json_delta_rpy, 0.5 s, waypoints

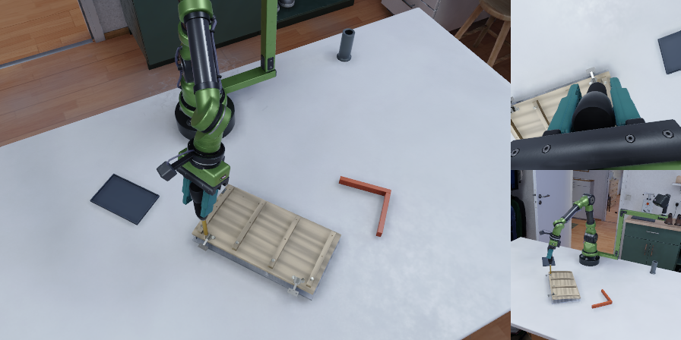R 365 -153 182, 11 -27 -96, -90 -43 2, 39. Camera 854 -260 967, -53 26 -81, 45 90 0

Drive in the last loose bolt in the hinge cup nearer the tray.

{"arm": {"position": {"x": 20.6, "y": 10.1, "z": -2.2}, "rotation": {"roll": -4.2, "pitch": 8.3, "yaw": -0.6}, "grip": 0.00}}
